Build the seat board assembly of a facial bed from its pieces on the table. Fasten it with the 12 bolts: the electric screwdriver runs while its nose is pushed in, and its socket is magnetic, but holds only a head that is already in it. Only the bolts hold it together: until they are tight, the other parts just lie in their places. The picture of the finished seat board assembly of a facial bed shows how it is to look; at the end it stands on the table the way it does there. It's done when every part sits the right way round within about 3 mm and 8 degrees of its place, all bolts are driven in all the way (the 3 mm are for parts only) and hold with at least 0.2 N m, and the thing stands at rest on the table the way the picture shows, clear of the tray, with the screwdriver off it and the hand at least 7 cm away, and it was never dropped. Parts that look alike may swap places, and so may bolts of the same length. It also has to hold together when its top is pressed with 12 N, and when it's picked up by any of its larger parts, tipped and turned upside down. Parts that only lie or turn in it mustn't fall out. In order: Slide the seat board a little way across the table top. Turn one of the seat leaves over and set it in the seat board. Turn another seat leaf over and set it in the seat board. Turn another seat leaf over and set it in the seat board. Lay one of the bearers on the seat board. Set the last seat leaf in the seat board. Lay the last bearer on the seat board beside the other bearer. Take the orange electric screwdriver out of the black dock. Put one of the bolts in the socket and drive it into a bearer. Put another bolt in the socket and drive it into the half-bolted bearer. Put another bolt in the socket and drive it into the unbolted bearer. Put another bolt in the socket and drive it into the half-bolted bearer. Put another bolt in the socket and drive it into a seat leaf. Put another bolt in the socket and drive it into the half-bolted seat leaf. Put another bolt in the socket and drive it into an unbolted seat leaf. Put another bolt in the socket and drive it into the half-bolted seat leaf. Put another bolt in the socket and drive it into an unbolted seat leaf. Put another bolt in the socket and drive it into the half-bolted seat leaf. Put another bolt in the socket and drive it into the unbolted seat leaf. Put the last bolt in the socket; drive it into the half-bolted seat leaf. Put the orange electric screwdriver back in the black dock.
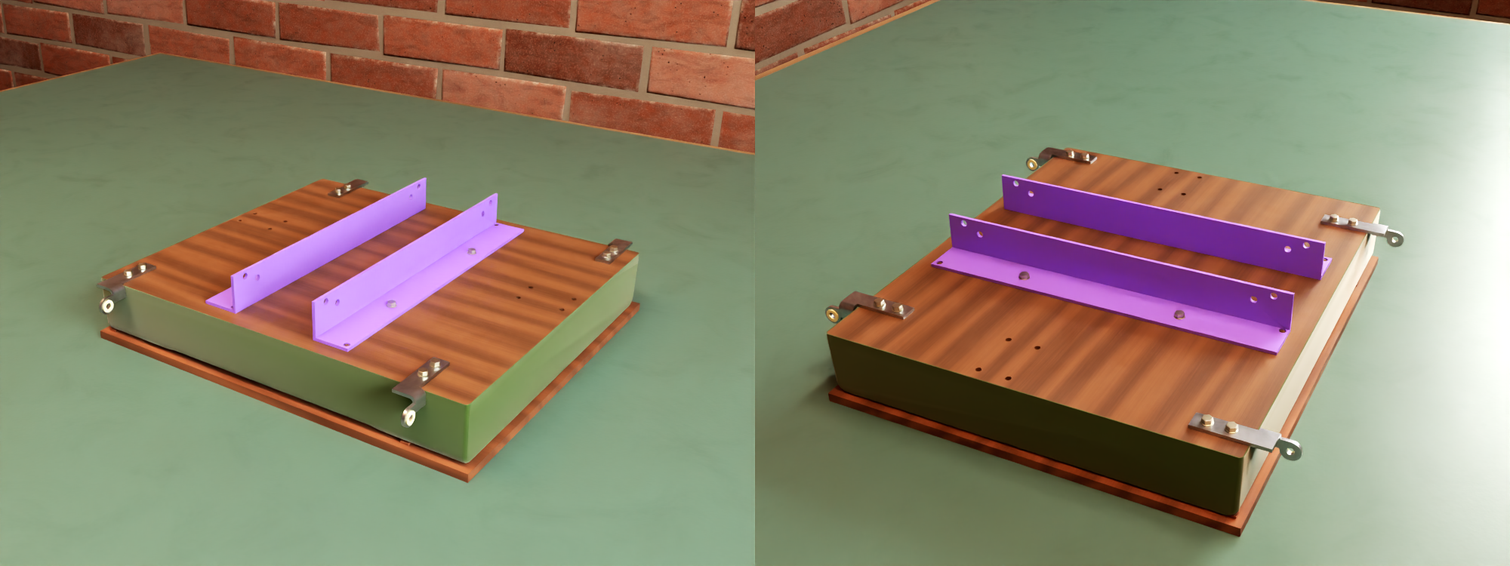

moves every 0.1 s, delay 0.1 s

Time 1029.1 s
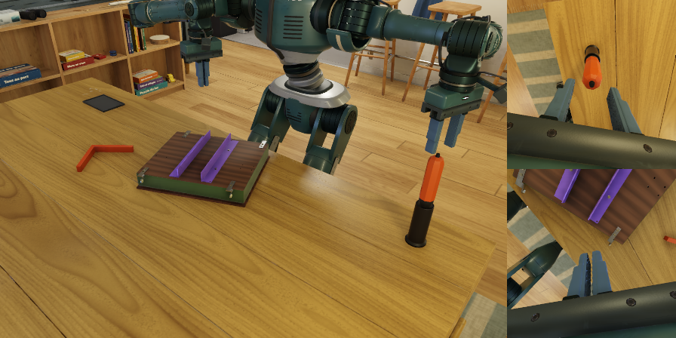C532 R463614550500600499412499452005e414573603 L596605439501600499414501450046e633568502

hold
hold
L500500500
hold
hold
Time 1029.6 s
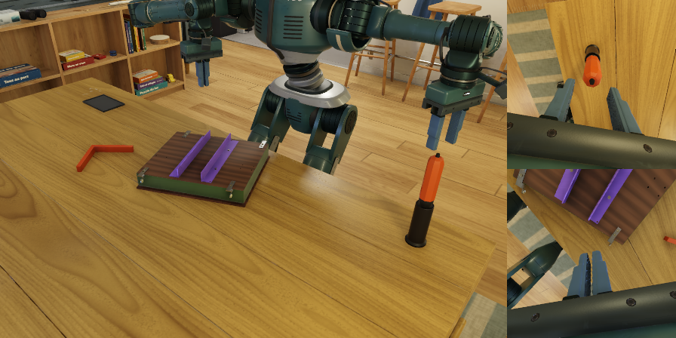C532 R463614549500600499412499452005e414573603 L596604439501600499414501450046e633567501

hold
hold
hold
hold
hold
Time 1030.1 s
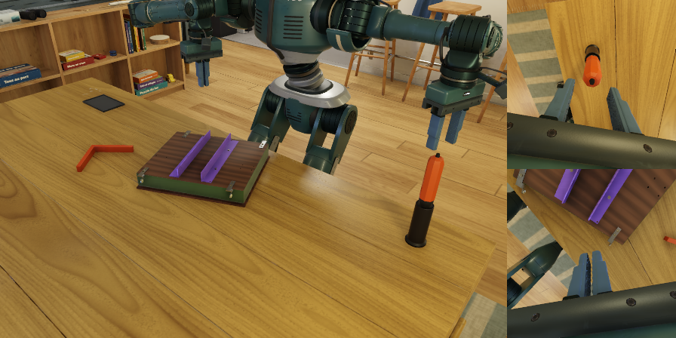C532 R463614549500600499412499452005e414573603 L596604439501600499414501450046e633567501

done
